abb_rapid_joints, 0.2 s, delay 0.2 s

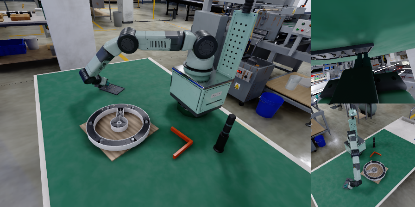R joints 29 85 -7 54 -45 69 -44, 381 -473 22, -60 -51 -62, 65 -76 0, 6. Camera 659 572 616, -45 -68 -58, -85 52 6
MoveAbsJ [29.3,84.6,-7.4,54.2,-44.6,68.9,-44.4], vmax, fine, tool0;
g_MoveTo 6.0;

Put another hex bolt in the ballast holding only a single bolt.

MoveAbsJ [29.1,78.0,-4.9,61.6,-42.9,65.4,-44.0], vmax, fine, tool0;
g_MoveTo 0.0;
